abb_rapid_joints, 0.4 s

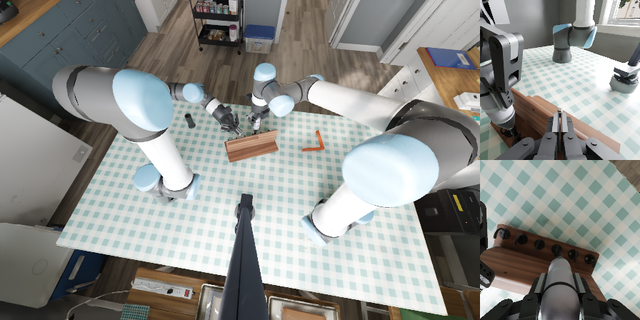R joints 34 13 102 115 91 -6, 441 -1 173, 1 1 -100, 65 -76 0, 35. L joints 1 9 121 82 38 35, 380 92 156, -46 -79 -41, -86 51 -1, 2. Camera -100 9 842, 42 6 -91, 15 -99 0
T_ROB_R: MoveAbsJ [34.3,12.7,102.2,115.5,90.5,-6.5], vmax, fine, tool0;
T_ROB_R: g_MoveTo 35.3;
T_ROB_L: MoveAbsJ [0.7,9.3,121.2,82.3,37.7,34.9], vmax, fine, tool0;
T_ROB_L: g_MoveTo 2.0;

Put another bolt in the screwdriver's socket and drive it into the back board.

T_ROB_R: MoveAbsJ [34.2,12.8,102.8,116.3,90.4,-6.5], vmax, fine, tool0;
T_ROB_R: g_MoveTo 26.3;
T_ROB_L: MoveAbsJ [2.3,11.1,122.8,85.5,34.7,35.9], vmax, fine, tool0;
T_ROB_L: g_MoveTo 0.2;
